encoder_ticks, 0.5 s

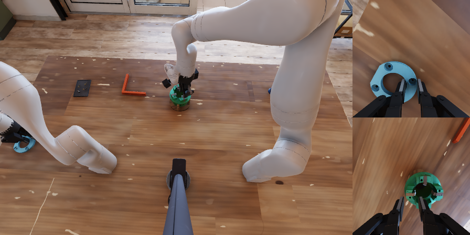R joints 56 29 15 100 -10 51 -99, 374 -5 147, 0 1 -100, 89 46 1, 30. L joints -49 43 40 117 -47 36 84, 152 716 25, -1 1 -100, 60 -80 -1, 23. Camera -97 3 806, 45 2 -89, 5 -100 0
2685,2382,2221,3189,1934,2630,921,30,1494,2543,2503,3382,1510,2463,3008,23

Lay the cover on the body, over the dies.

2657,2353,2229,3218,1938,2631,948,50,1514,2517,2530,3376,1547,2495,2982,9
